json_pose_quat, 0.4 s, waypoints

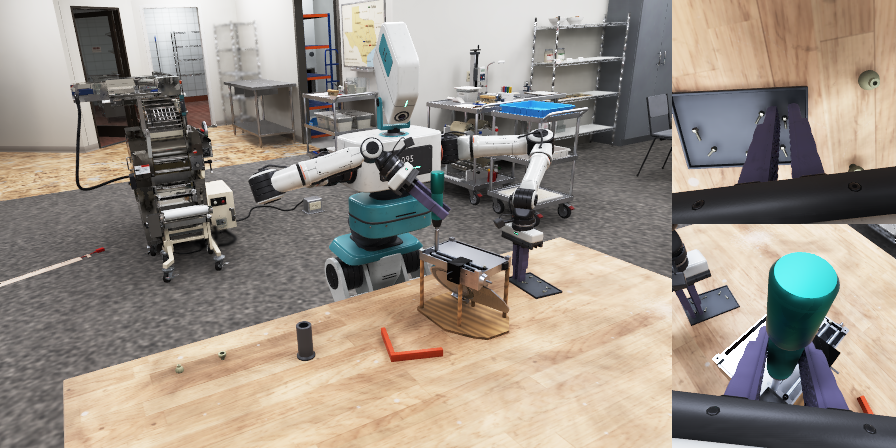R 455 -92 302, 55 54 -64, 71 -71 1, 30. L 436 228 17, 0 1 -100, -100 4 0, 11. Base. Camera 1533 -942 768, -85 41 -34, 45 89 -5
{"right": {"position": [0.455, -0.092, 0.302], "rotation": [0.160, -0.836, -0.346, -0.394], "gripper": 0.030}, "left": {"position": [0.436, 0.228, 0.017], "rotation": [0.001, -0.693, 0.721, 0.002], "gripper": 0.011}, "base": [0.000, 0.000, 0.000]}

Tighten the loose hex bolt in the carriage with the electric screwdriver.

{"right": {"position": [0.456, -0.091, 0.297], "rotation": [0.161, -0.836, -0.346, -0.394], "gripper": 0.000}, "left": {"position": [0.436, 0.245, 0.016], "rotation": [0.001, -0.693, 0.721, 0.003], "gripper": 0.014}}
